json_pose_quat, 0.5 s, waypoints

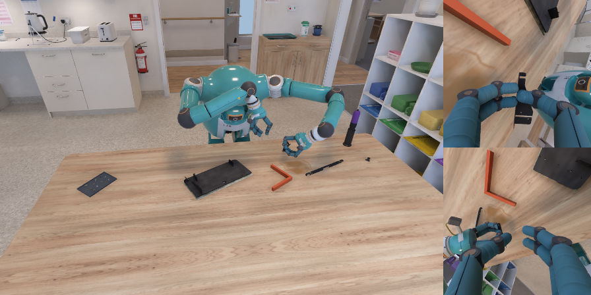R 418 89 948, 3 36 -93, -58 -75 -31, 17, tips 0 -18 145, 12 17 147, -12 17 146. L 419 213 838, -44 -57 -70, -45 -54 72, 0, tips 0 8 128, 12 -6 130, -12 -7 129. Base. Camera 1487 -254 1586, -83 11 -55, 13 99 0
{"right": {"position": [0.418, 0.089, 0.948], "rotation": [0.179, -0.935, 0.303, 0.040], "gripper": 0.017, "thumb": [0.000, -0.018, 0.145], "index": [0.012, 0.017, 0.147], "middle": [-0.012, 0.017, 0.146]}, "left": {"position": [0.419, 0.213, 0.838], "rotation": [0.370, 0.868, -0.308, -0.121], "gripper": 0.000, "thumb": [0.000, 0.008, 0.128], "index": [0.012, -0.006, 0.130], "middle": [-0.012, -0.007, 0.129]}, "base": [0.000, 0.000, 0.000]}

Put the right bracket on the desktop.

{"right": {"position": [0.416, 0.098, 0.923], "rotation": [0.177, -0.938, 0.296, 0.023], "gripper": 0.019, "thumb": [0.000, -0.019, 0.145], "index": [0.012, 0.018, 0.147], "middle": [-0.012, 0.018, 0.147]}, "left": {"position": [0.452, 0.118, 0.851], "rotation": [0.491, 0.818, -0.218, -0.205], "thumb": [0.000, 0.003, 0.126], "index": [0.012, -0.002, 0.128], "middle": [-0.012, -0.003, 0.127]}}
